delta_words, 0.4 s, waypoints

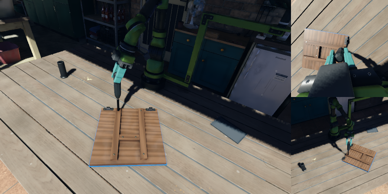R -96 372 588, -34 93 -15, -40 0 92, 29. Camera 593, 5 62 78, 100 -8 0

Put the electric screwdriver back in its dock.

R left 4 up 34 away 5 tipaway 0 close 29
